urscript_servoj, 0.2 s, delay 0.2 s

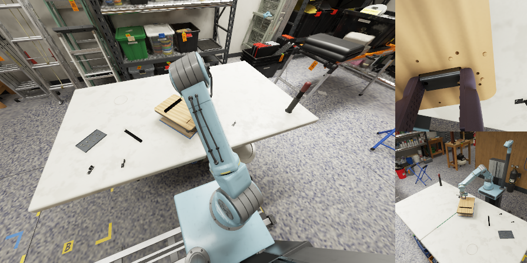R joints -16 43 -36 96 15 59 98, 596 -75 109, 1 -1 -100, 55 -83 2, 38. Torso joints 454. Base. Camera 11 159 675, 59 -21 -78, -34 -94 0
servoj([-0.2709, 0.7550, -0.6240, 1.6774, 0.2567, 1.0256, 1.7145])
rq_move(120)
set_torso([0.454])
set_base([0.000, 0.000, 0.0000])

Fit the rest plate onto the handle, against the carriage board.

rq_move(67)
